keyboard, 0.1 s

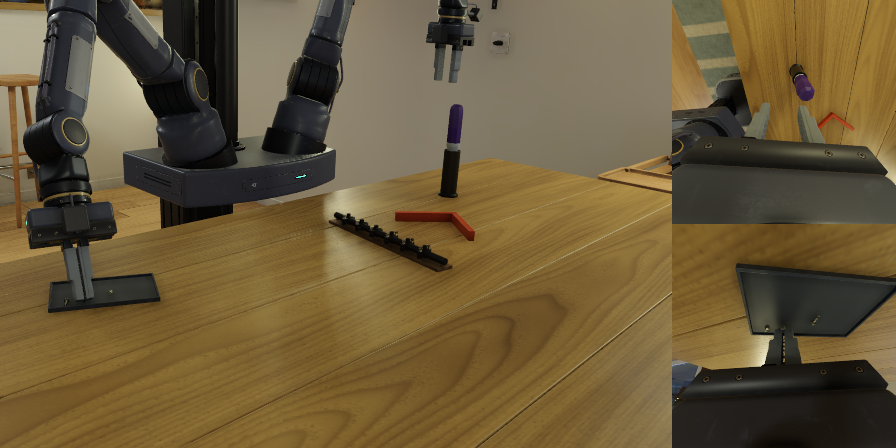R -334 377 829, 27 87 -42, 85 0 53, 2. L 266 114 1565, -1 100 0, 59 1 -81, 38. Base. Camera 397, 1 30 95, 100 -5 0

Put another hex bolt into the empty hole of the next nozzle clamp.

R> z15
